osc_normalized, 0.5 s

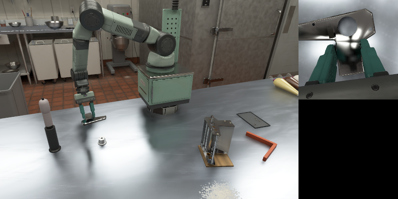R -14 -436 20, 37 7 -93, 19 -98 0, 42. Camera 975 -466 579, -84 32 -44, 35 94 1

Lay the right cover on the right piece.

[0.025, 0.012, 0.051, 0.004, 0.005, 0.046, 0.33]
